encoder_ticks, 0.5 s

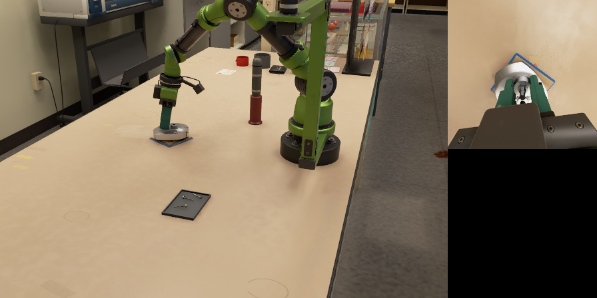R joints -43 41 -52 107 38 54 -73, 444 37 51, 17 6 -98, 38 -93 0, 27. Camera -180 1260 576, 30 -86 -41, -94 -33 0
1556,2518,1451,3270,2479,2667,1220,27

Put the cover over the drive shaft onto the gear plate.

1553,2523,1450,3269,2478,2664,1225,42
